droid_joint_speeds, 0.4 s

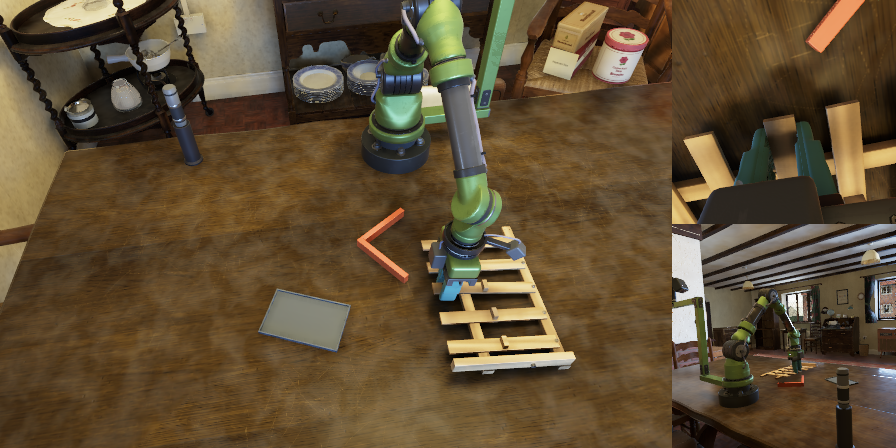R joints 6 36 10 102 -27 51 95, 431 -1 787, 0 -6 -100, -99 11 0, 22. Camera 884 -242 1508, -66 6 -74, 14 99 -4

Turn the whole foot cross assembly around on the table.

[-0.05, -0.11, -0.17, 0.18, 0.16, -0.07, 0.52, 1.00]
